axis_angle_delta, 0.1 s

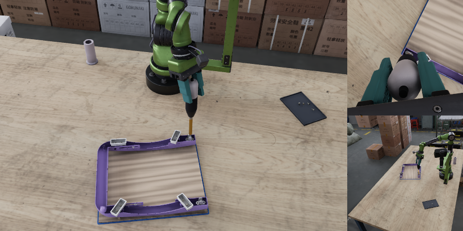R 315 138 231, 20 25 -95, 80 -60 1, 37. Camera 1114 230 961, -69 -13 -71, -18 98 0

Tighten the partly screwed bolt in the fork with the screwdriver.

position: 0.2 -1.0 0.1; gripper: 0.0
